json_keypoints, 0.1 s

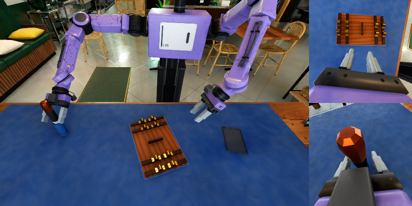R 596 -556 119, 83 -1 -56, -1 -100 0, 66. L 540 99 168, 15 -56 -82, -97 -26 0, 40. Base. Camera 989 -58 634, -74 -5 -68, -9 100 2
{"right": {"points": [496.9, -555.0, 185.7, 596.7, -512.7, 118.6, 596.1, -598.8, 118.7]}, "left": {"points": [522.4, 165.5, 266.3, 511.0, 91.1, 168.1, 569.4, 106.7, 168.0]}, "base": [0.0, 0.0, 0.000]}

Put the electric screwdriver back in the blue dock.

{"right": {"points": [481.7, -554.8, 198.1, 580.8, -511.7, 130.5, 580.8, -597.7, 130.4]}, "left": {"points": [522.1, 165.3, 267.3, 510.7, 90.9, 169.1, 569.2, 106.5, 169.2]}, "base": [0.0, 0.1, 0.000]}
